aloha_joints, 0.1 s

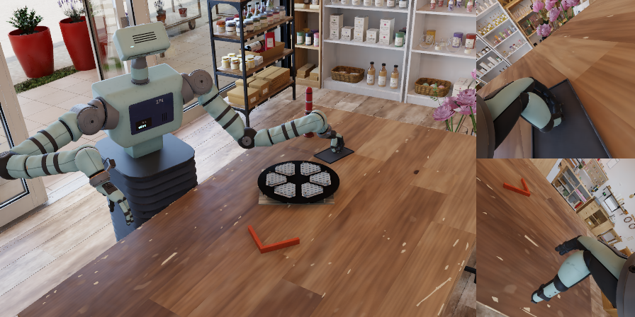R joints 19 81 -3 130 86 -81 62, 454 -319 149, 1 0 -100, 98 17 1, 81, tips 13 -11 103, 18 87 105, 3 89 105. L joints 41 22 56 75 -2 -90 80, 474 660 1, 26 1 -97, 16 -99 3, 0, tips 15 -33 88, 16 -46 89, 6 -37 58. Torso joints 185. Base. Camera 1701 -746 1007, -71 51 -48, 61 79 -7
[0.708, 0.382, 0.986, 1.313, -0.042, -1.572, 1.394, 0.00, 0.015, -0.033, 0.088, 0.016, -0.046, 0.089, 0.006, -0.037, 0.058, 0.332, 1.412, -0.059, 2.266, 1.494, -1.413, 1.077, 1.00, 0.013, -0.011, 0.103, 0.018, 0.087, 0.105, 0.003, 0.089, 0.105, 0.185, 0.000, 0.000, 0.000]

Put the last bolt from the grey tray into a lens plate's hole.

[0.708, 0.384, 0.983, 1.302, -0.046, -1.562, 1.397, 0.01, 0.015, -0.036, 0.088, 0.016, -0.043, 0.089, 0.006, -0.037, 0.055, 0.333, 1.412, -0.060, 2.266, 1.494, -1.413, 1.078, 1.00, 0.013, -0.011, 0.103, 0.018, 0.089, 0.104, 0.003, 0.089, 0.105, 0.185, 0.000, 0.000, 0.000]
